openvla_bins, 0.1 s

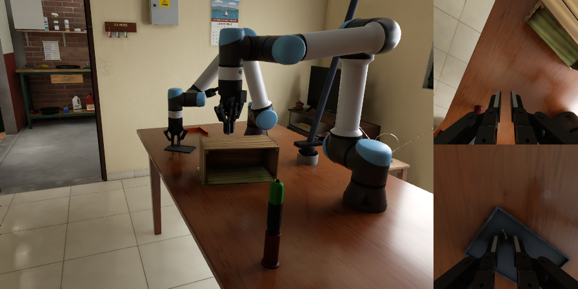R -224 -8 1706, -3 93 36, 94 -9 32, 20. L 40 -60 1015, -1 95 32, 63 -24 74, 14. Camera 561, 2 -95 -31

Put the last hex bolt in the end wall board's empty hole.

128 126 128 134 123 131 60 128 128 128 128 128 128 42
